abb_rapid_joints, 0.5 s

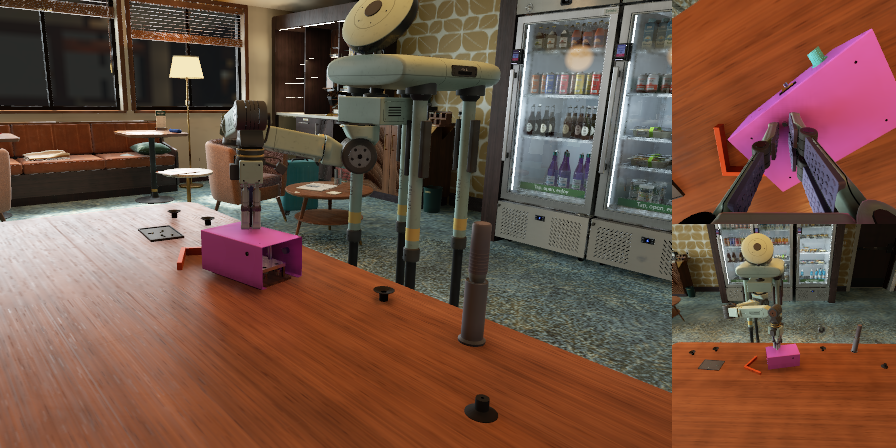R joints 32 99 -79 100 -79 99 -83, 699 167 122, 1 0 -100, 44 90 0, 12. Torso joints 581. Base. Camera 1307 1246 419, -61 -76 -24, -78 62 2
MoveAbsJ [31.5,99.1,-78.6,100.4,-79.4,99.1,-83.5], vmax, fine, tool0;
g_MoveTo 12.0;
Set_torso [580.6];
Set_base [0.0,0.0,0.0];

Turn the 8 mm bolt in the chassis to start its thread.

MoveAbsJ [31.3,100.5,-80.1,99.7,-78.0,97.6,-101.7], vmax, fine, tool0;
g_MoveTo 11.4;
Set_torso [581.9];
Set_base [0.0,0.1,0.0];
